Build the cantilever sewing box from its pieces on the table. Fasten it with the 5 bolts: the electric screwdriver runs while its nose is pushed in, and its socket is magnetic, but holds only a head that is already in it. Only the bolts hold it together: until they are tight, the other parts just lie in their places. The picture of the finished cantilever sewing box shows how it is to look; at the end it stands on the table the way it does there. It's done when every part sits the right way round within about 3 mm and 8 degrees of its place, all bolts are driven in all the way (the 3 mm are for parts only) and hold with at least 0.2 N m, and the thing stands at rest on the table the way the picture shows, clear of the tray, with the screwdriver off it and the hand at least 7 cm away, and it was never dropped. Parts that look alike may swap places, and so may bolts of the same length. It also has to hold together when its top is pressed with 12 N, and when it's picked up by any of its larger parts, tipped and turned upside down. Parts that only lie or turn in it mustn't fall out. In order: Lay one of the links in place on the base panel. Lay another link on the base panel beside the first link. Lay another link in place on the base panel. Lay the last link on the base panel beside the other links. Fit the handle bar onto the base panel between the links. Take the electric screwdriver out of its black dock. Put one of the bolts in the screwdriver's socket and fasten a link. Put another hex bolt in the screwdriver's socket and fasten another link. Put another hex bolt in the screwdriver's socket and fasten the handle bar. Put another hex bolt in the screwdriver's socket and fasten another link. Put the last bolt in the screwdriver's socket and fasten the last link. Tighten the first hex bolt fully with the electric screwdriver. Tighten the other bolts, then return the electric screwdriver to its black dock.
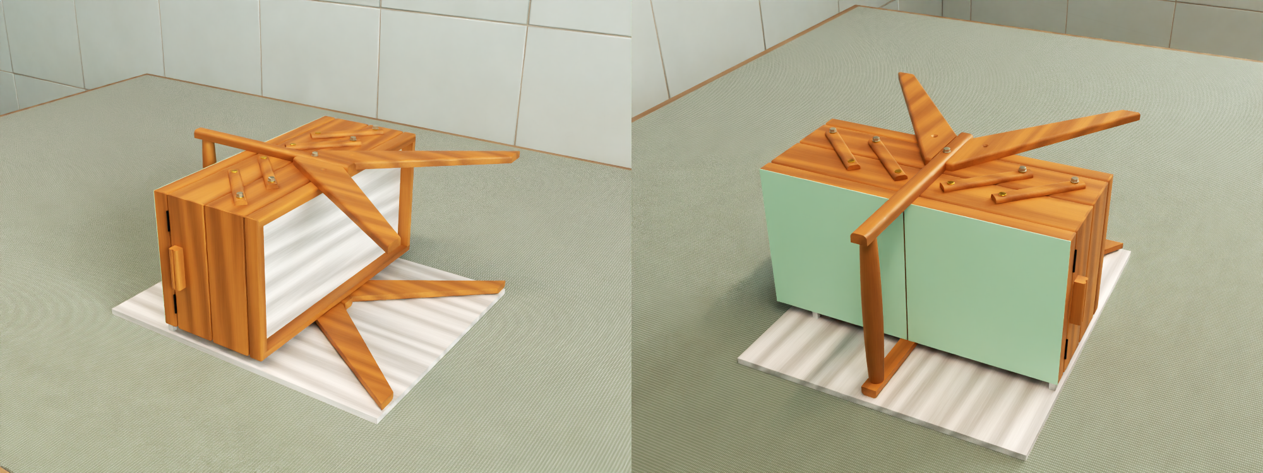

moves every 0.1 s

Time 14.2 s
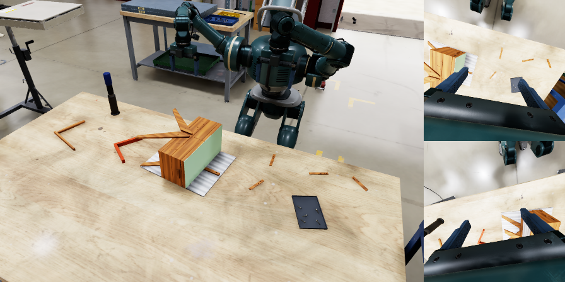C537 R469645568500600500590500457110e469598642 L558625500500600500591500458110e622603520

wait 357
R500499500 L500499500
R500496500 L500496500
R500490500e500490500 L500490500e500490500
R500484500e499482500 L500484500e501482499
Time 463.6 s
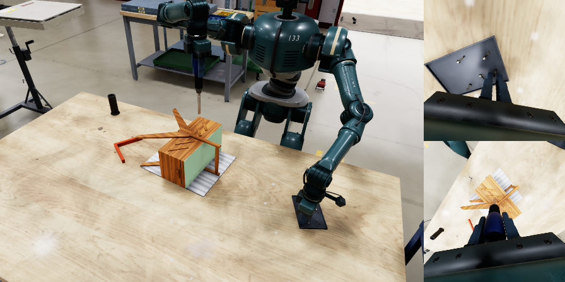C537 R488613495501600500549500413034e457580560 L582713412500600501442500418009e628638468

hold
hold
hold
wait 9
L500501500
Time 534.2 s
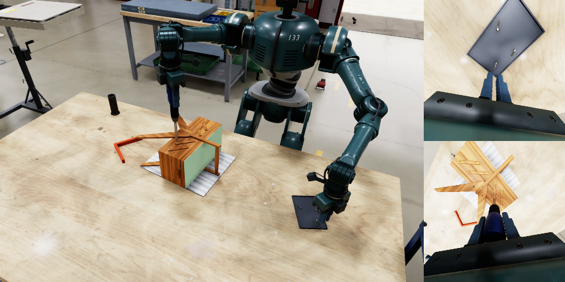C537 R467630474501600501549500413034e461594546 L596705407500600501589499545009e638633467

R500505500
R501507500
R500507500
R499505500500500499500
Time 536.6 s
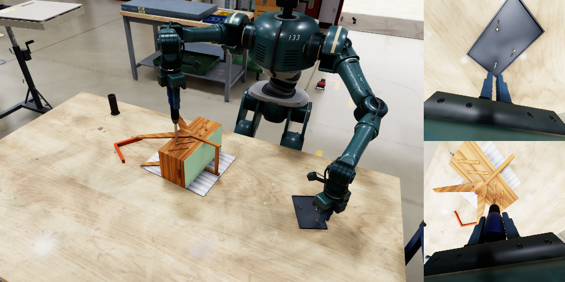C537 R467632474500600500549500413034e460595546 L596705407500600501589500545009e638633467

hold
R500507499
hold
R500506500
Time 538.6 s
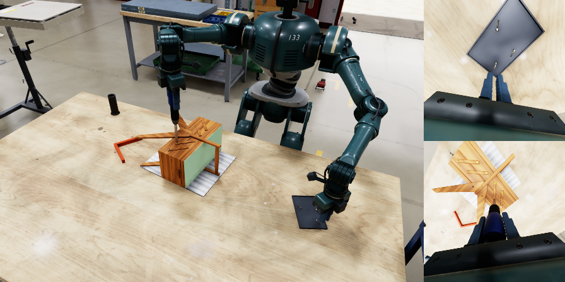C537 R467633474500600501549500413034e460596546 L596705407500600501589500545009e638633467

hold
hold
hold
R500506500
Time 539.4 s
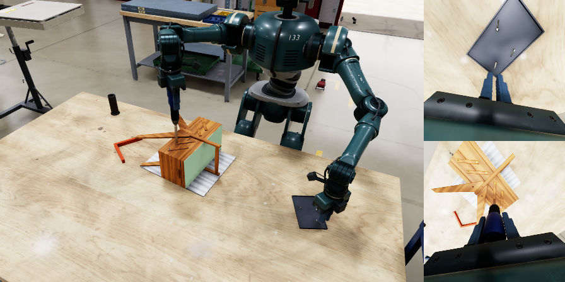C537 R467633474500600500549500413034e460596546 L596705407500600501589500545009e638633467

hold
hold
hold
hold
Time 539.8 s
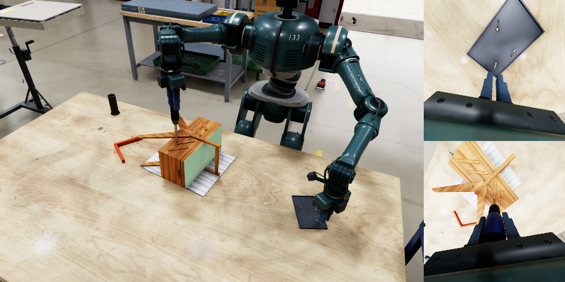C537 R467633474500600500550500413034e460596546 L596705407500600501589500545009e638633467

hold
hold
hold
hold
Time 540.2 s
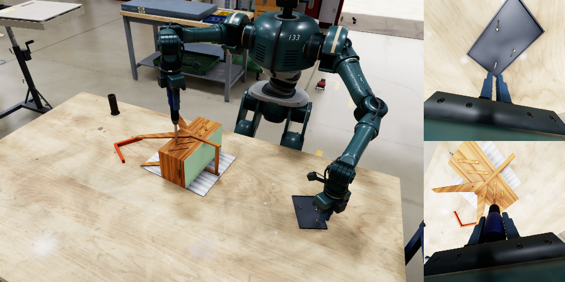C537 R467633474500600500549500413034e460596546 L596705407500600501589500545009e638633467

Re500520496
hold
R499505499
R500501500
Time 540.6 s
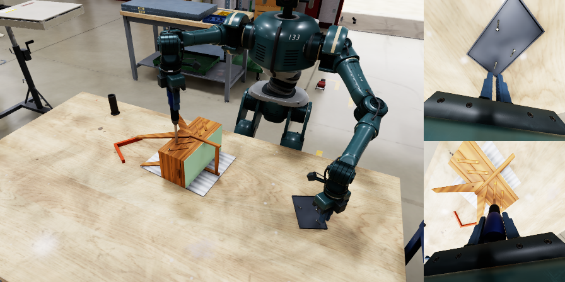C537 R467633474501600500549500413034e460600545 L596705407500600501589500545009e638633467

R500497500e500495501
R500495500
R500493500e501491501
hold
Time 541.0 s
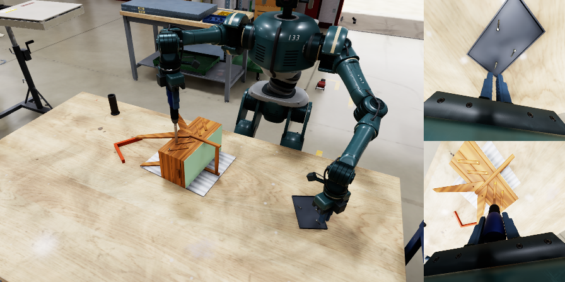C537 R467632473501600501549500413034e460597545 L596705407500600501589499545009e638633467

R501495500
hold
hold
hold
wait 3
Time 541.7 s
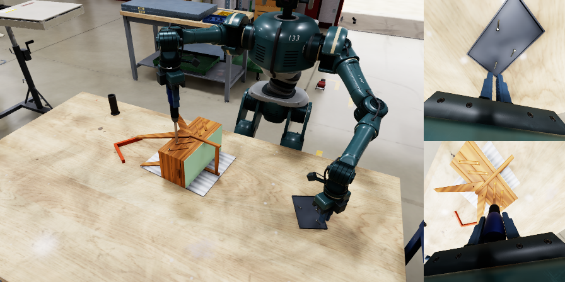C537 R467631473501600501549500413034e461597545 L596705407500600501589499545009e638633467

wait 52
L500501500
L499508503
L498515506
L498517504
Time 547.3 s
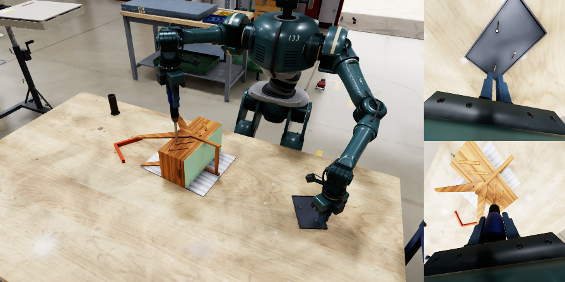C537 R467631473501600501549500413034e461597545 L596708408500600501589499545009e638635468

L499514502
L500511501
L500507500
hold
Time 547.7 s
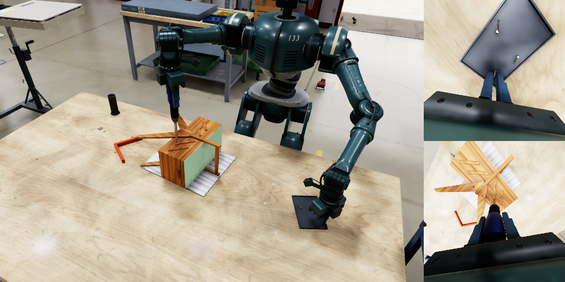C537 R467631473501600501549500413034e461597545 L595713409500600501589499545009e636637468

hold
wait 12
L500500500499500500491
hold
hold
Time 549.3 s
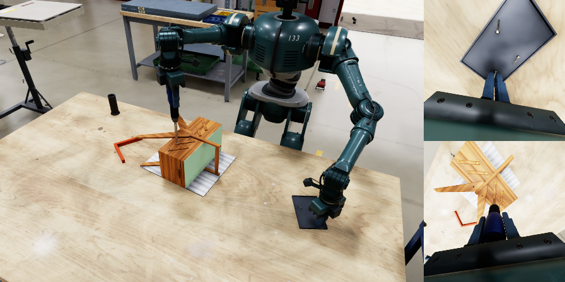C537 R467631473501600501549500413034e461597545 L595713409500600500589500545002e636637468

hold
R501495500 L500497500
R501486501e502488501 L500487501
R507478501e504479501 L497479504502499502500
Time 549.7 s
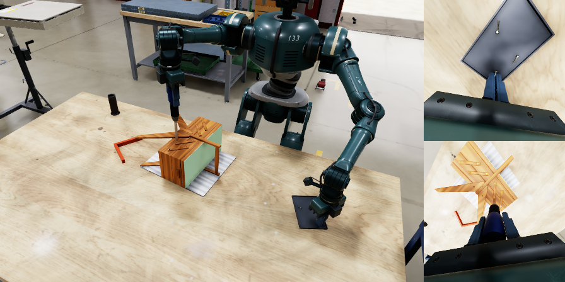C537 R467628474501600501549500413034e461595545 L595711409500600500589500545001e638636468

R520476498e508477497 L491478512506497506500
R533482495 L486481518510495510500
R542491493 L484486520512494511500
R546498492 L483489521512494512500
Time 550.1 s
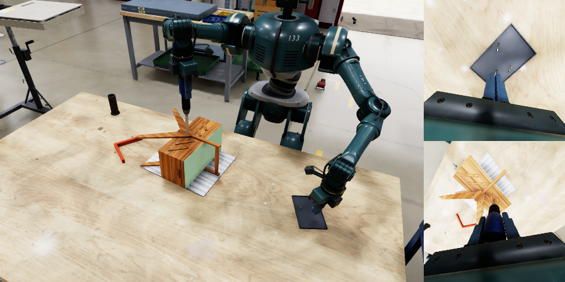C537 R480621472501600501549500413034e465588542 L590702416487598512586505551001e641634468

R548500493 L483490522511494512500
R549500494e516495485 L484490522511494512500
R548500494 L484490521512494512500
R548500493 L482489521512495512500
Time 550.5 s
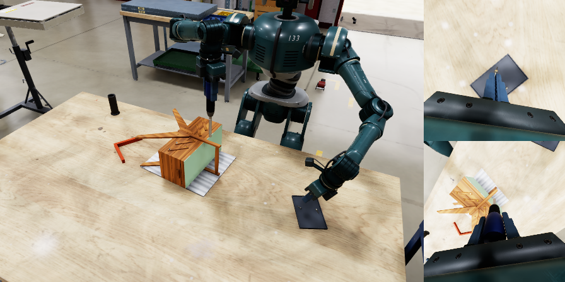C537 R502621469501600501549500413034e472586535 L582698425468591526579511560001e645637470

R548501493 L481489521512495512500
R548501493 L481488520512494512500
R548501494 L482487521512494512500
R547501494 L482486521511494512500
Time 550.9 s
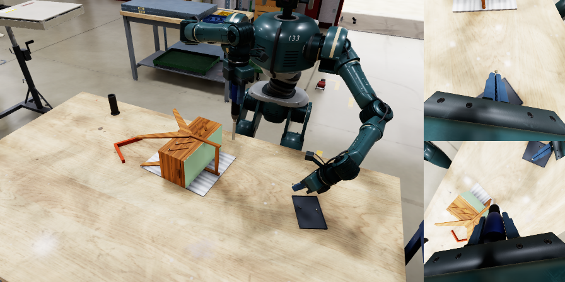C537 R523622466501600501549500413034e483585526 L574693434450578538571513569001e648640472

R545501494 L482487520511494511500
R540501495 L483487519512494511500
R530501497 L484487519512494512500
R519500498 L484487519511494512500
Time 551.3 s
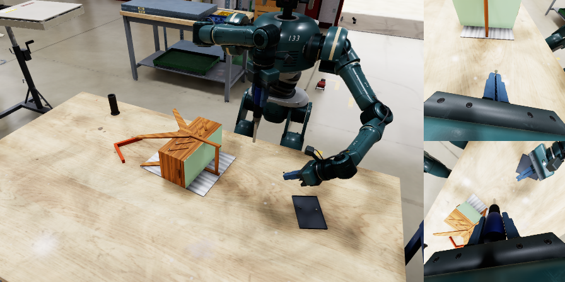C537 R540623464501600501549500413034e495585521 L566687443434560545562511577001e651644476

R508499499 L483487519511494512500
L483487519512494512500
R500499500 L484487519512494512500
L484487519511494512500
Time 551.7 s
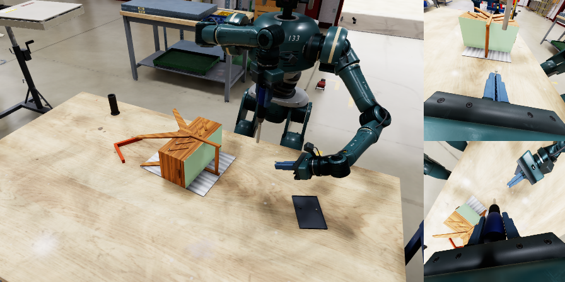C537 R542623463501600501549500413034e496585520 L559681451420539546553508585001e654650481

L484487519511495512500
L483486519511495511500
L479486519510495510500
L476488518507496508500
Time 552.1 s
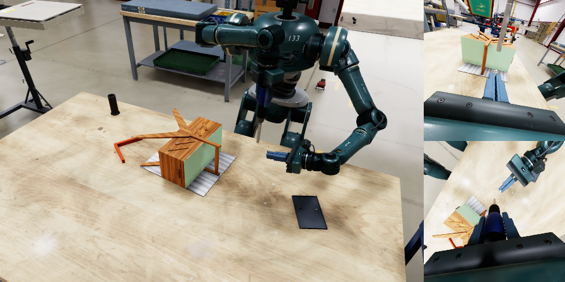C537 R543623463501600501549500413034e496585520 L551675460412517544545502589001e654656486

L479493514504498504500
L485497508
hold
L499500501
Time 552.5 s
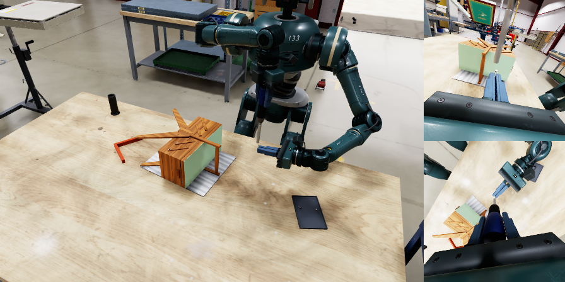C537 R542623463501600501549500413034e496585520 L544673464411513543543500590001e652659487

hold
hold
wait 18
R503502501
R506506503
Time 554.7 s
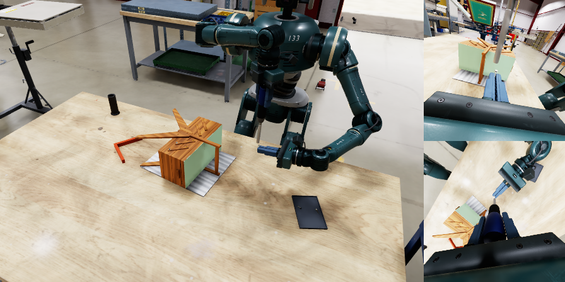C537 R543624464501600501549500413034e496585520 L544673464411513543543500590001e652659487

R505507502
R502505501
R500503500
R499502500
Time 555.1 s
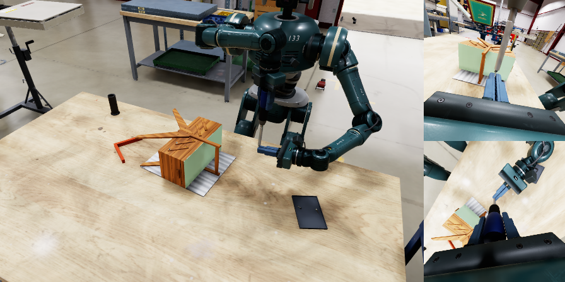C537 R544627464501600501549500413034e496586519 L544673464411513543543500590001e652659487

hold
R500500501
hold
hold
R500499500
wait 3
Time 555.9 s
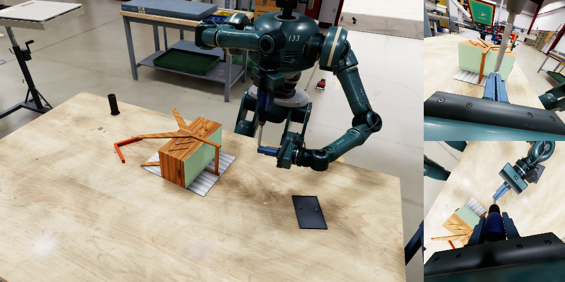C537 R544627464501600501549500413034e496587519 L544673464411513543543500590001e652659487

R501500501
R500501501
R499501500
R498501499
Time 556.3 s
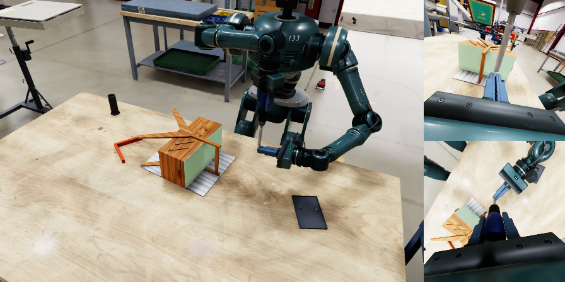C537 R544627464501600501549500413034e496587520 L544673464411513543543500590001e652659487

R499501498
R501500499
R502500500 L500498500
R502500501
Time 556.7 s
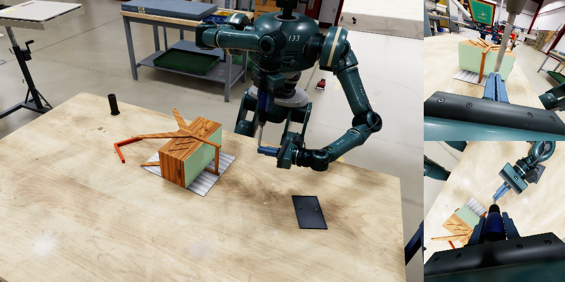C537 R544627464501600501549500413034e496587519 L544673464411513543543500590001e652659487

hold
R500500501
R499500501500501499500
R499500501500508499500
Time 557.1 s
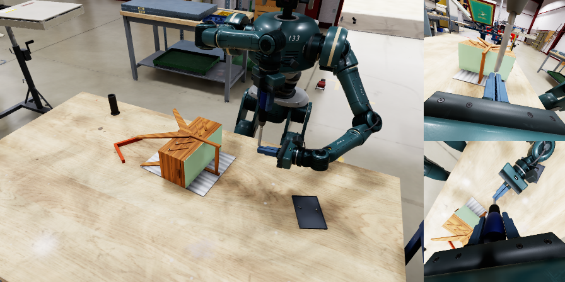C537 R544627464501600500547500412034e496587520 L544673464411513543543500590001e652659487

R500500500500515500500
R501500500501518500500
R500500500500519500500
R500500500500519500500
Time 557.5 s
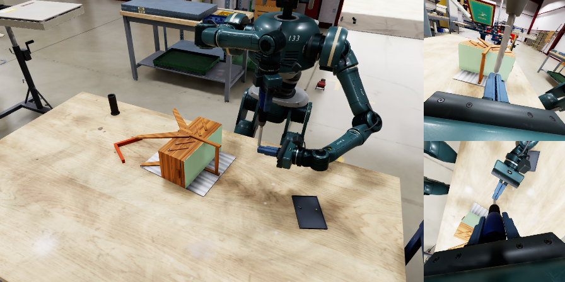C537 R544628464501600500521500402034e496586520 L544673464411513543543500590001e652659487

R500499500500519500500
R500500500500519500500
R500500500500519500500
R500500501500519500500
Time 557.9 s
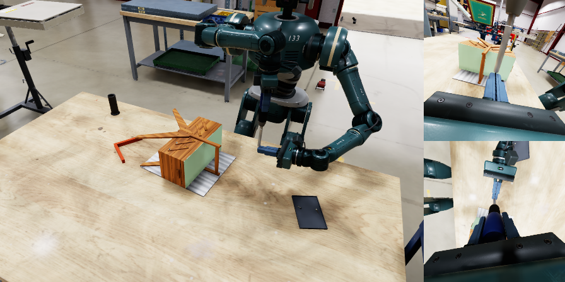C537 R544628464501600500492500400034e496586520 L544673464411513543543500590001e652659487

R500500501500519500500
R500500500500519500500
R500500500500519500500
R500500500500519500500
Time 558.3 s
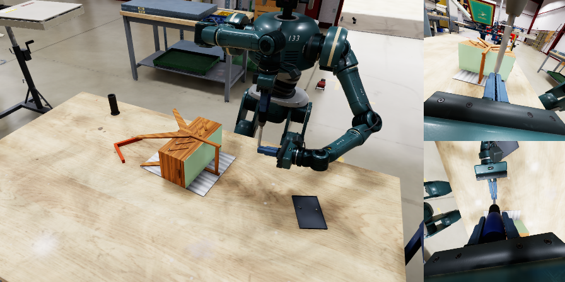C537 R544628464501600500463500407034e496585520 L544673464411513543543500590001e652659487

R500500500500519500500
R500500500500519500500
R500501500500517500500
R500501501500510500500
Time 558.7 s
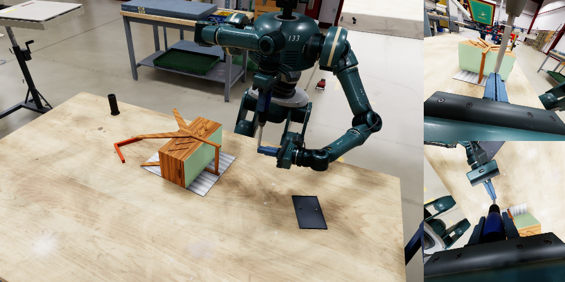C537 R545628464501600500440500420034e496584520 L544673464411513543543500590001e652659487

hold
R500500500
R500500500500500500500
hold
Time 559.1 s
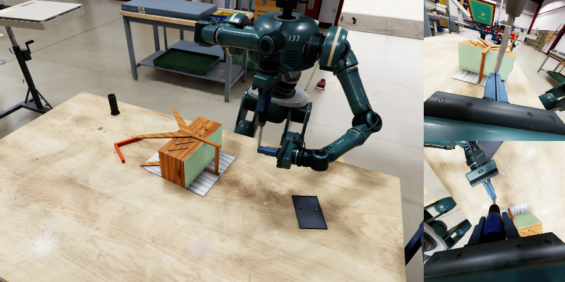C537 R545628464501600499439500421034e495584520 L544673464411513543543500590001e652659487

hold
Re499508498
L500499500500500501500
hold
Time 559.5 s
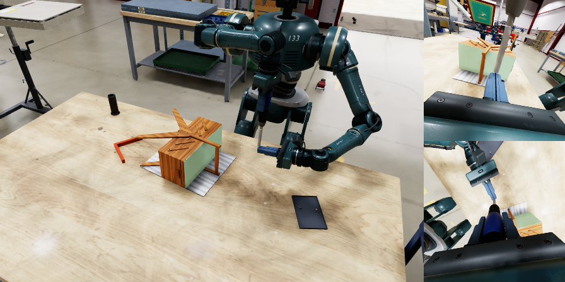C537 R545628464501600499439500421034e495586520 L544673464411513543543501590000e652659487

hold
hold
hold
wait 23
L500500500500500500514
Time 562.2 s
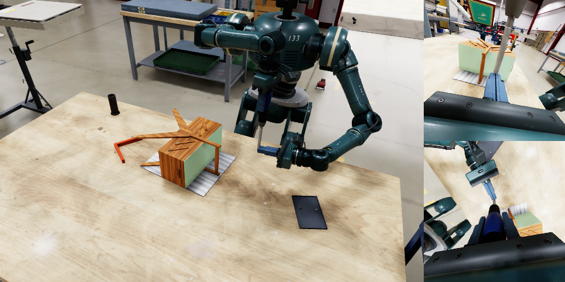C537 R545628465501600499439500421034e495586520 L544673464411512543543501590000e652659487

L500500500500500500510
hold
hold
hold
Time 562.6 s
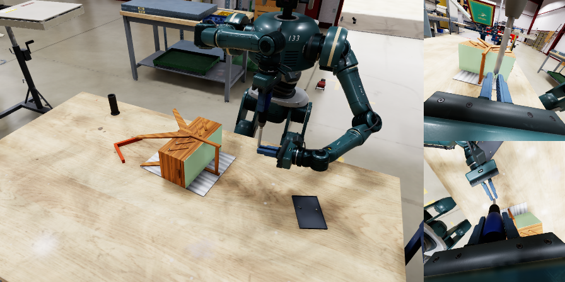C537 R545628465501600499439500421034e495586520 L544673464411512543543501590010e652659487

L507500497
L516500492
R495498502500497500500 L520501488503496497500
R487496504500493500500 L519502487506491494503
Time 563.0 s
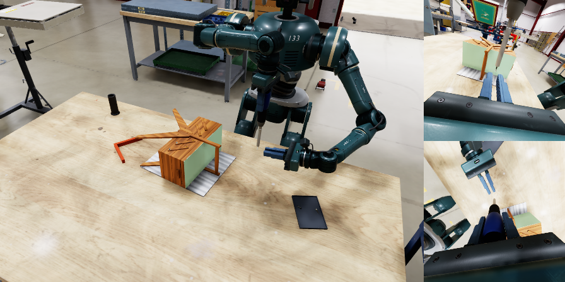C537 R544628465501600499441500419034e494586520 L550673461410513541541498591010e655657488

R477496508500489500500 L513503489507489493500
R470498510500485500500 L507505491508488493497e518491503
R466498511500483500500 L505507492509487492500
R465497513501482500500 L505506491509487492500
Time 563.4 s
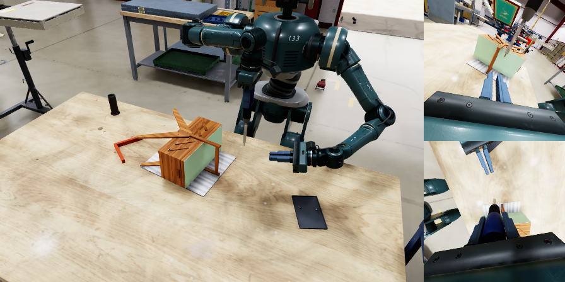C537 R529627469501600499462500407034e484587525 L554676456405521524520481596008e664653489

R465496513501482500500 L505506492509487492500
R464496513500482500500 L505505492509487492500
R463495514500483500500 L505506491509487492500
R463495516500483500500e476498523 L504506491508487492500
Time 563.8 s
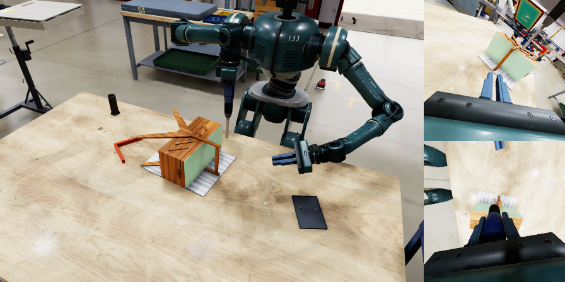C537 R513626475501600500489500401034e472589534 L556678452405530508497467594008e669649489

R464495515500482500500e479492525 L504507492508487492500
R464494513500482500500 L505507493509487492500
R464494512500482500500 L506507493509487491500
R464494511501482500500 L507507492509487491500
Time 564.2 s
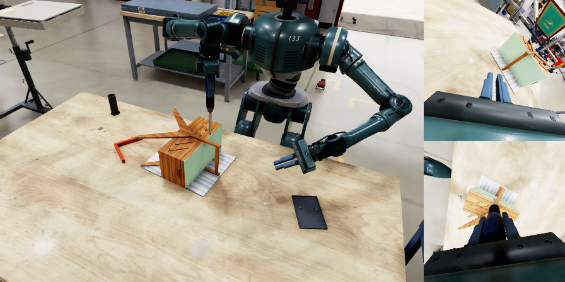C537 R497624481502600500517500401034e463588544 L559682448410542494474457586008e672641486

R463495512501482501500e486495522 L507507491509487492500
R463495513500482501500e487491525 L506506492509487492500
R464496513500483500500 L506506493509487492500
R467498512500484500500 L507507493509487492500
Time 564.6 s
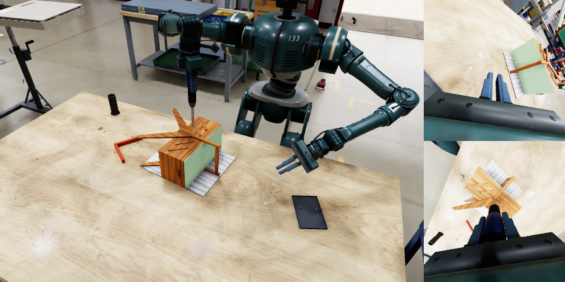C537 R480622487501600501542500409034e458587554 L562684445418554483453450573008e673632482

R477504508500489500500 L507507492509486492500
R490510505500495500500 L507507493509486492500
R497509502500498500500 L507507492509487492500
L507507492510487492500
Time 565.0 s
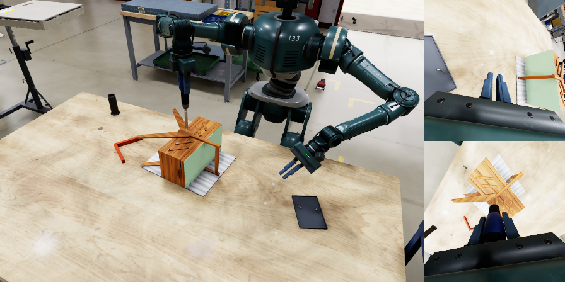C537 R476626488501600501549500413034e455589558 L565688441429567476433449554008e672631481

L507507493509486492500e493500495
L507506493509486492500
L507505494509487491500
L507506494509487491500
